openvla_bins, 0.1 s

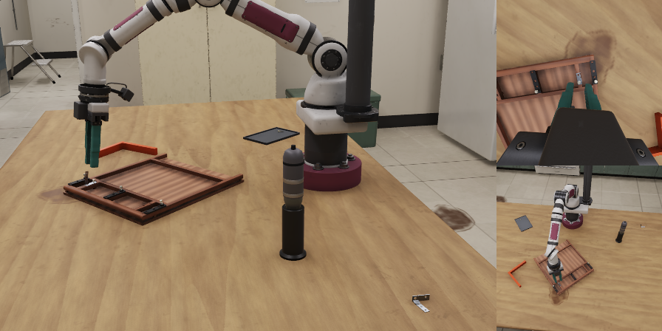R -358 -12 1340, -10 96 24, -58 -26 78, 20. Camera 1254, -2 -95 -33

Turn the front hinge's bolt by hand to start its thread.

129 132 130 130 142 130 72
